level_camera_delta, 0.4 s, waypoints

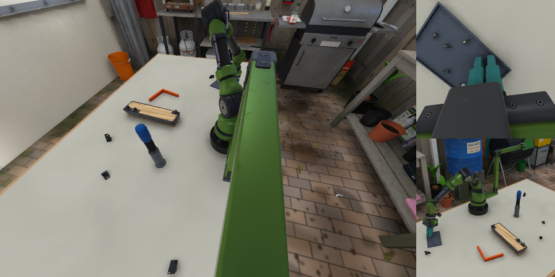R 147 521 894, -9 94 33, 96 -1 30, 8. Camera 540, 0 78 62, 100 0 0

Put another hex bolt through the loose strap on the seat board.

R500498500500500500497
